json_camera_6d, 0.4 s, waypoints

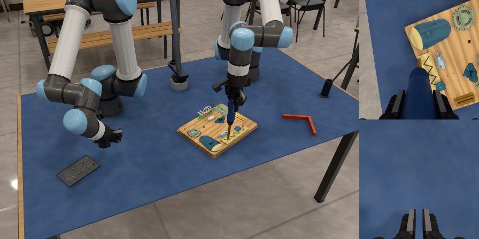R -265 82 1225, 28 27 92, 94 -29 -19, 8. L 211 -61 1171, 0 77 64, -36 -59 72, 32. Camera 925, 1 -78 -63
{"right": {"position": [-0.265, 0.082, 1.225], "rotation": [-0.218, -0.915, 0.338, 0.936, -0.295, -0.194], "gripper": 0.008}, "left": {"position": [0.211, -0.061, 1.171], "rotation": [-0.931, 0.230, -0.283, -0.364, -0.592, 0.719], "gripper": 0.032}}

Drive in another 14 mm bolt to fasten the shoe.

{"right": {"position": [-0.310, 0.095, 1.210], "rotation": [-0.380, -0.778, 0.500, 0.905, -0.425, 0.025], "gripper": 0.009}, "left": {"position": [0.211, -0.059, 1.172], "rotation": [-0.932, 0.228, -0.282, -0.363, -0.591, 0.720], "gripper": 0.000}}
